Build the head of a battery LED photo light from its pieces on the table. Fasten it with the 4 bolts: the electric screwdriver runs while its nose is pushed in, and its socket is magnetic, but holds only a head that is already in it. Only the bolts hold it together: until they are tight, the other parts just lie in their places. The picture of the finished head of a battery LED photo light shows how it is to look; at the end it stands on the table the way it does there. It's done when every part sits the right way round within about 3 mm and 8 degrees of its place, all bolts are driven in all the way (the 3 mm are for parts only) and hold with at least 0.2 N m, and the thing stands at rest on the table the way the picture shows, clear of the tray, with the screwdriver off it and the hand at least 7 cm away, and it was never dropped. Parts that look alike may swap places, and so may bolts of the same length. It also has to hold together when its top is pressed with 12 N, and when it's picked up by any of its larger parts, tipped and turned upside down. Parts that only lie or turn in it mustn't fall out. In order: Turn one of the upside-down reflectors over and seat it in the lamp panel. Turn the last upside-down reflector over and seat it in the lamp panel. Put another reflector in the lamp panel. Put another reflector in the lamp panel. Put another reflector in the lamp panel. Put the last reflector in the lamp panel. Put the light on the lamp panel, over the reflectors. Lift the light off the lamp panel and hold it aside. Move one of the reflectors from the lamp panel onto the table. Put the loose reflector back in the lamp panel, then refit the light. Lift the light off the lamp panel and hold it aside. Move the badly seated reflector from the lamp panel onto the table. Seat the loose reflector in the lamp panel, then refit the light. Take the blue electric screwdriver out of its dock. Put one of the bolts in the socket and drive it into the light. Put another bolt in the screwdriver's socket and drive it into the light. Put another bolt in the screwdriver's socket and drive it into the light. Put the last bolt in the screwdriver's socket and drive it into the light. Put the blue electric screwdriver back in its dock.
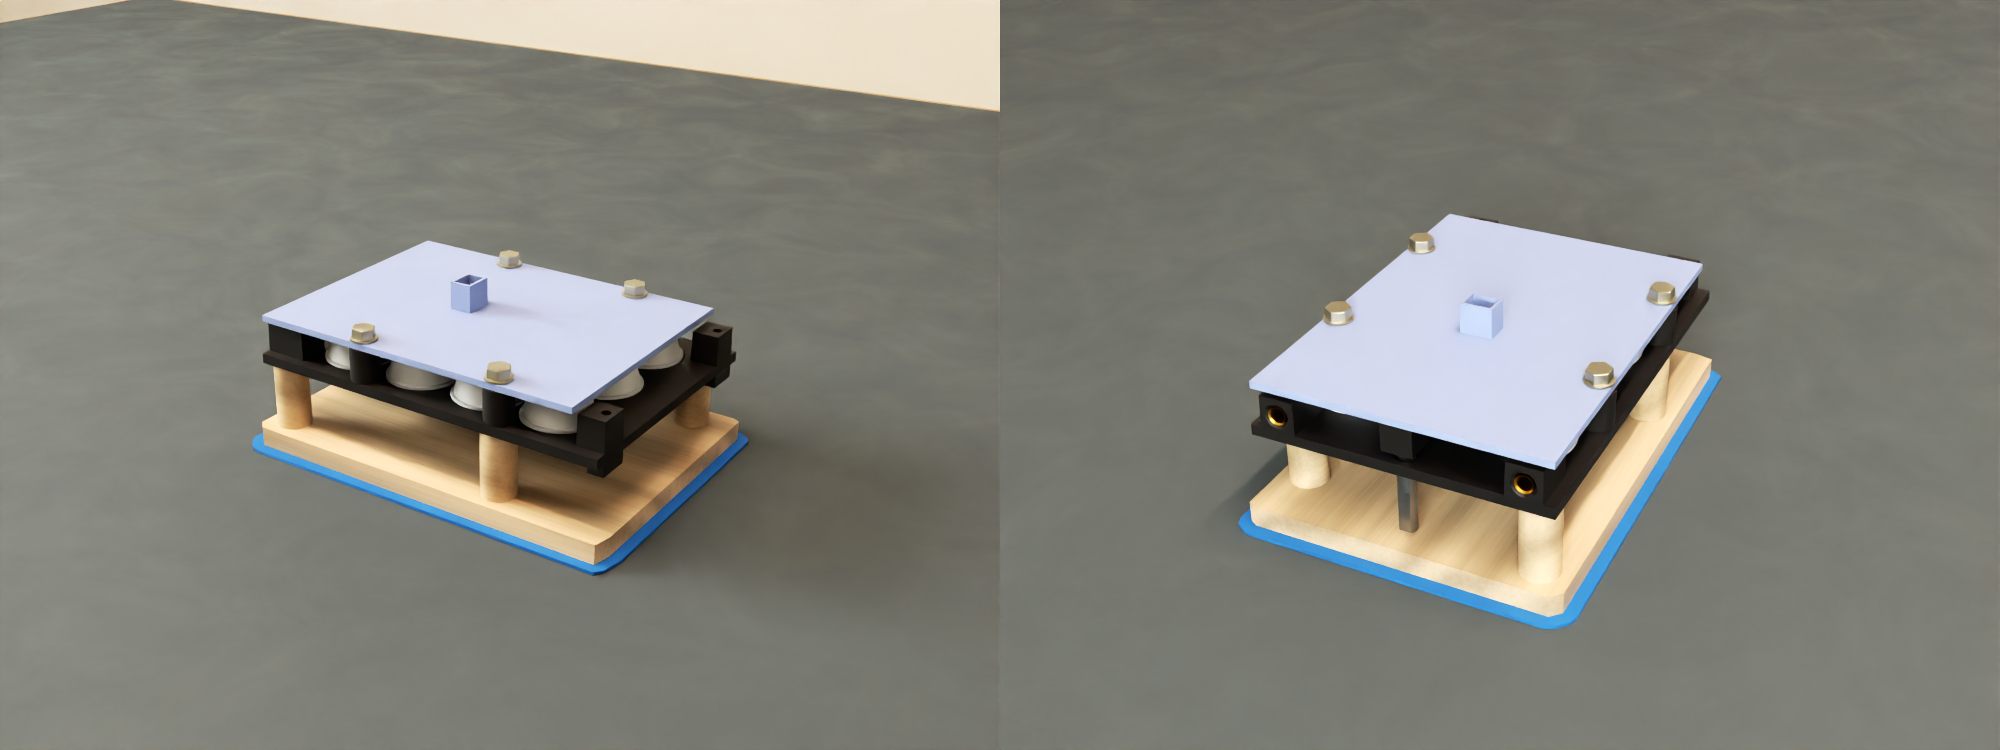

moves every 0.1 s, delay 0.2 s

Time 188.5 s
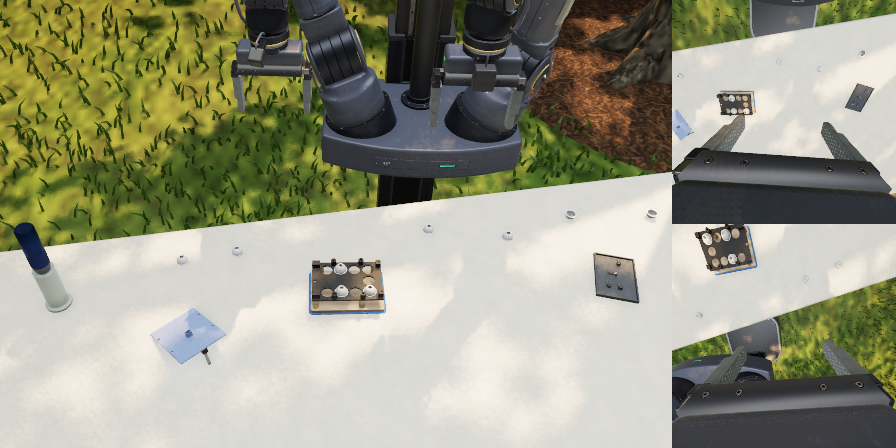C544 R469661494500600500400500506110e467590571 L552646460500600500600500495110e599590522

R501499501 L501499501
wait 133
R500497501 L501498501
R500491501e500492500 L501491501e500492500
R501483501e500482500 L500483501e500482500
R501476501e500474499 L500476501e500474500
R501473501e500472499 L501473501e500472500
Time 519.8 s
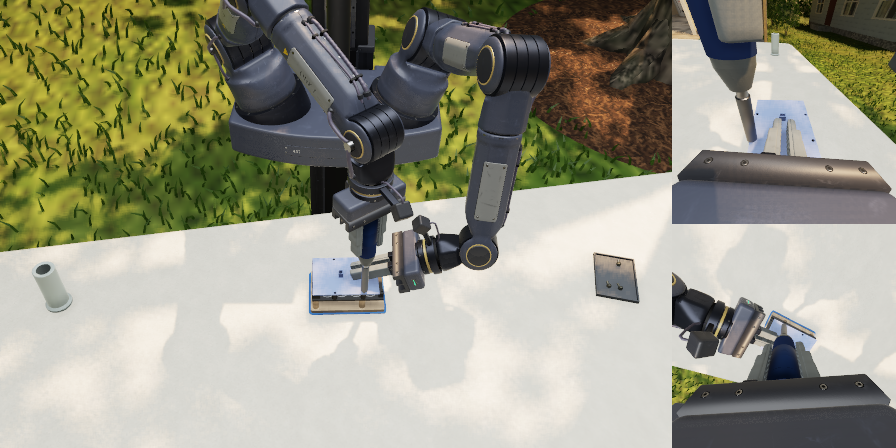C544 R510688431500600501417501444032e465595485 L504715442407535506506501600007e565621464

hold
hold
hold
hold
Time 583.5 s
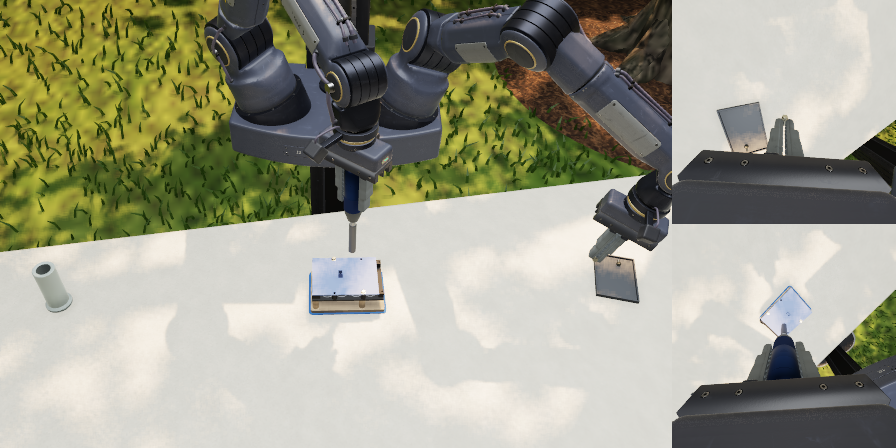C544 R504672442500600500422500562032e467581503 L614708445469595508417469546003e574610472

L444496497492514516500
L443495497491514516500
L443494499490513516500
L445495500490513516500e497497501
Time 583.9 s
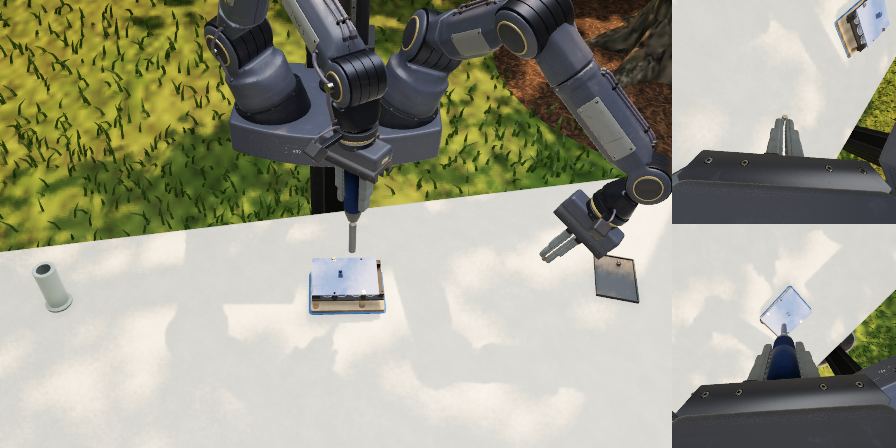C544 R504672442500600500422500562032e467580503 L590708444450586508438457566003e571605473

L443496498489513517500
L444497499488512516500
L444497501487511516500
L446496502487509516500
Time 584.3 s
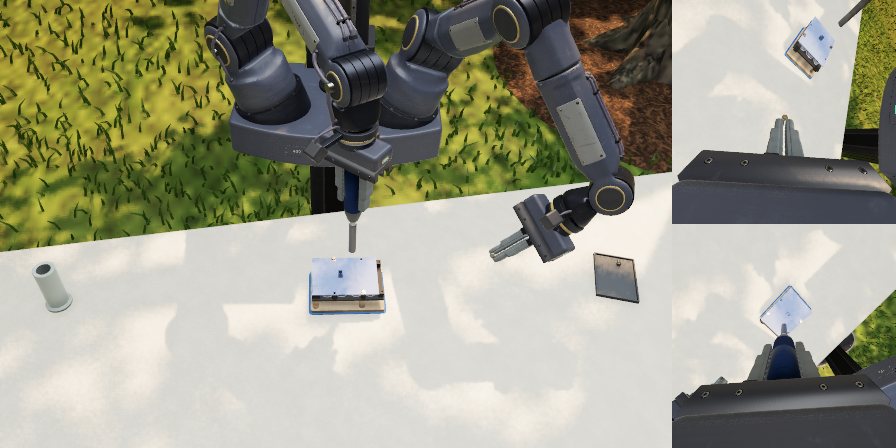C544 R504672442500600500422500562032e467580503 L566706442432573508463457583003e570603474

L446496501487509516500e498507494
L446497500486509516500
L444497499485508515500
L443502500484507516500
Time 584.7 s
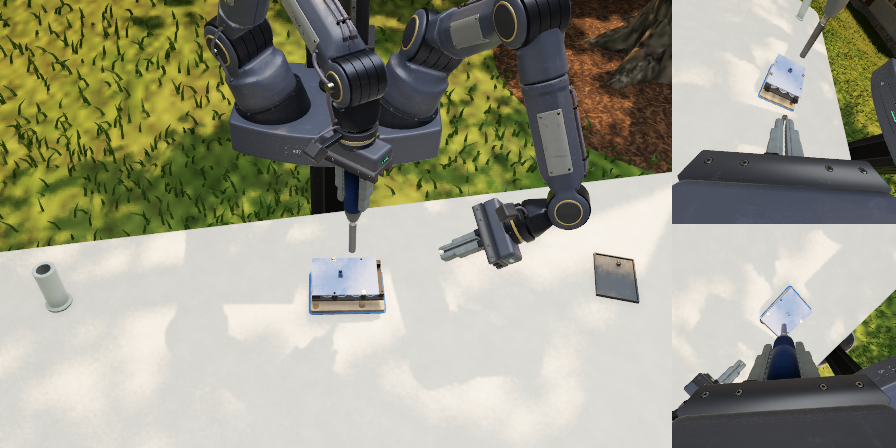C544 R504672442500600500422500562032e467580503 L542705442418556507486468594003e570604473

L448508501484506516500
L453514502486505514500e496531483
L457516501490503510500
L464512501494502506500
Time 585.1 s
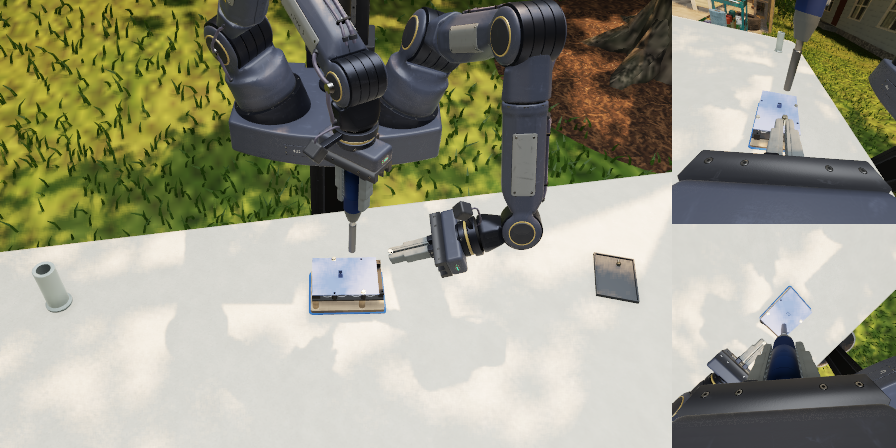C544 R504672442500600500422500562032e467580503 L519706442407537506503489599003e569612469

L475507501
L488502502
L495500502
L499500501
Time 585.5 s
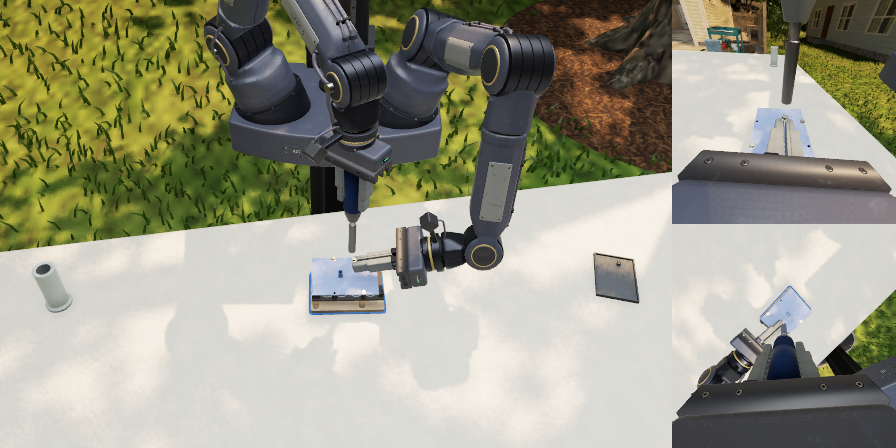C544 R504672442500600500422500562032e467580503 L504711442404528507507500600003e566621464

hold
hold
hold
hold
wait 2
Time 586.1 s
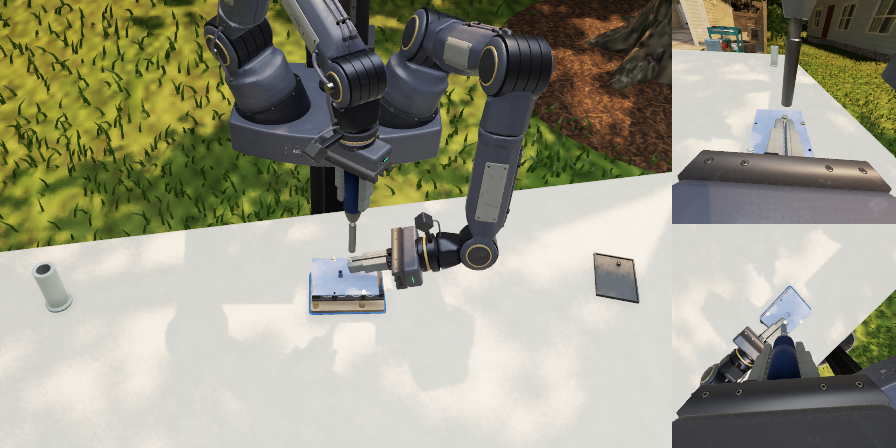C544 R504672442500600500422500562032e467580503 L503712442404528506506500600003e565621464

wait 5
R498503501
R496509501
R496511501
R498509501
R499506502
R499503502
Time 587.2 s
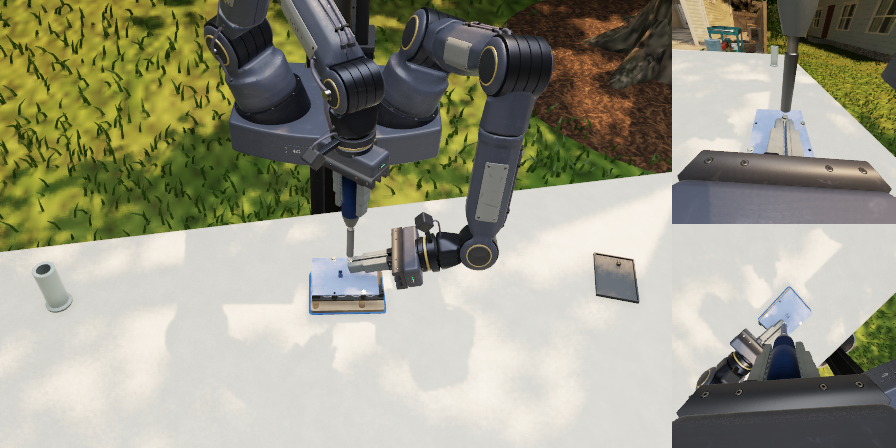C544 R503676442500600500422500562032e467581502 L503712442404528506506500600003e565621464

hold
hold
hold
hold
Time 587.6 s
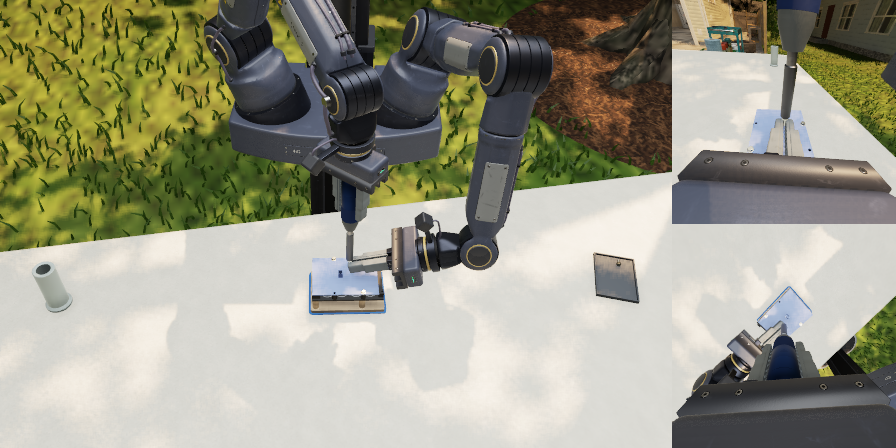C544 R503678442500600500422500562032e468581501 L503712442404528506506500600003e565621464

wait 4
R499499499
R500500497
R501501501
R502501506 L499498501
R498500506
